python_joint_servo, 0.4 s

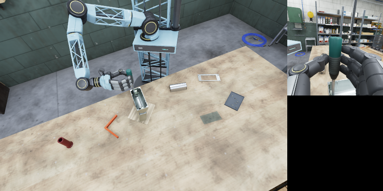R joints 65 65 57 102 25 87 -35, 578 -27 331, -31 95 1, 95 31 0, 25, tips 0 -26 176, 30 22 178, 0 22 178, -30 22 178. Torso joints 508. Base. Camera 1110 251 970, -53 -20 -82, -21 97 -10
arm.servo_j([1.129, 1.136, 0.996, 1.778, 0.444, 1.514, -0.609])
arm.gripper.move(0.025)
arm.move_thumb(0.000, -0.026, 0.176)
arm.move_index(0.030, 0.022, 0.178)
arm.move_middle(0.000, 0.022, 0.178)
arm.move_ring(-0.030, 0.022, 0.178)
torso.move(0.508)
base.move(0.000, 0.000, 0.000)

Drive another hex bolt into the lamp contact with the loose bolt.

arm.servo_j([1.129, 1.140, 0.994, 1.778, 0.442, 1.513, -0.612])
arm.gripper.move(0.010)
arm.move_thumb(0.000, -0.002, 0.167)
arm.move_index(0.030, 0.009, 0.174)
arm.move_middle(0.000, 0.007, 0.172)
arm.move_ring(-0.030, 0.009, 0.173)
